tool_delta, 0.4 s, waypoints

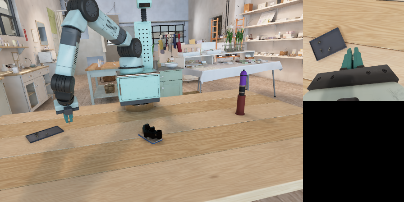R -420 320 820, -26 86 44, 86 0 50, 8. Camera 392, -2 29 96, 100 6 0

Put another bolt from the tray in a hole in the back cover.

R448579448469533539497
